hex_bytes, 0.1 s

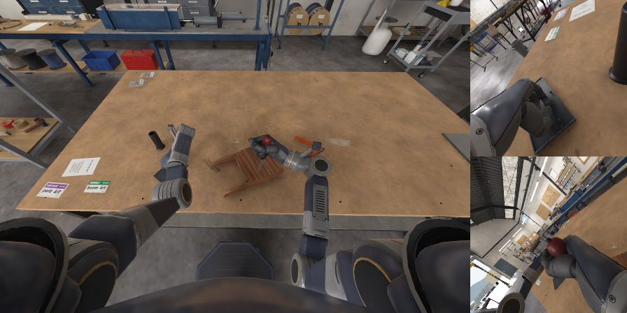R 40 416 323, -97 -3 -23, -23 -6 97, 0, tips 35 65 102, 20 39 67, 5 37 67, -9 32 63, -22 31 60. L -324 700 424, -8 99 8, 75 1 67, 0, tips 18 -40 105, 19 -54 107, 7 -45 63, -10 -42 57, -22 -42 51. Base. Head 0 55. Camera 698, 0 82 57, 100 0 0

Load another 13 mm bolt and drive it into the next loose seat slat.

800800800800800800FFF8008008008008008008008008008008008008008008008088097D2800800800FFF8008008008078127F9800800800800800800800800800800800800800800
